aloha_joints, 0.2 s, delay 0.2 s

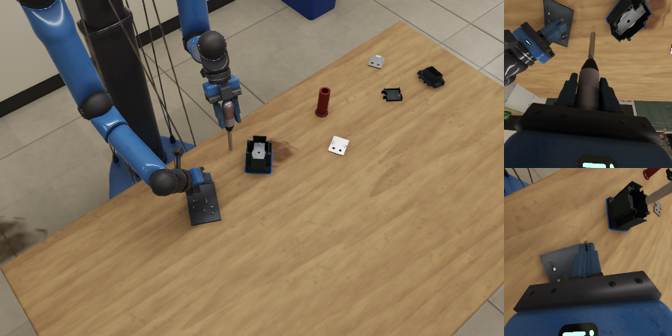R joints -4 11 73 44 -92 30, 463 -34 71, -15 69 -71, 52 66 54, 3. L joints -23 4 130 -4 -106 5, 470 65 281, 44 -12 -89, 28 96 1, 39. Torso joints 742. Base. Camera 1246 -477 1359, -45 37 -81, 63 77 -1
[-0.403, 0.068, 2.263, -0.068, -1.858, 0.084, 0.41, -0.066, 0.192, 1.279, 0.775, -1.606, 0.532, 0.03, 0.742, 0.000, 0.000, 0.000]

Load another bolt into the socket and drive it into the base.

[-0.523, 0.128, 2.184, -0.126, -1.845, 0.196, 0.01, 0.013, 0.238, 1.040, 1.092, -1.584, 0.762, 0.00, 0.742, 0.000, 0.000, 0.000]
